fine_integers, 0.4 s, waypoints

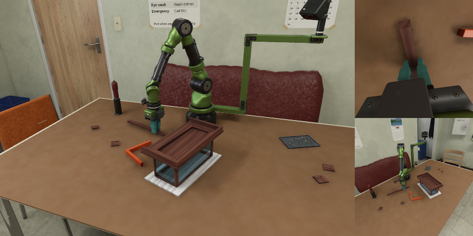R 198 -184 20, 0 0 -100, 95 -31 0, 17. Camera 1206 332 625, -84 -33 -43, -35 94 -3
19806,-18362,2014,-25433,-18392,-17,1720

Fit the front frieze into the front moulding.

26123,-15714,15358,-28684,-19200,1610,0
